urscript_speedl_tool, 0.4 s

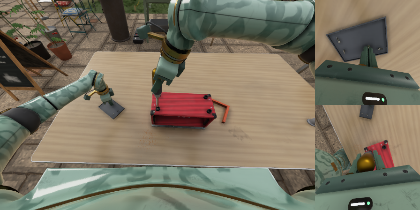R -5 267 256, -34 94 7, 19 0 98, 34. L -302 570 382, 0 100 0, -43 0 90, 2. Base. Head 0 57. Camera 590, 0 84 54, 100 0 0

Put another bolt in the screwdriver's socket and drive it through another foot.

speedl(in_tool([0.000, 0.000, 0.000, 0.00, 0.00, 0.00]), a=5) # right
rq_move(200) # right
speedl(in_tool([-0.030, -0.040, -0.055, -0.18, -0.15, 0.95]), a=5) # left
rq_move(248) # left
set_base([0.000, 0.000, 0.000])
set_head([0.00, 0.00])
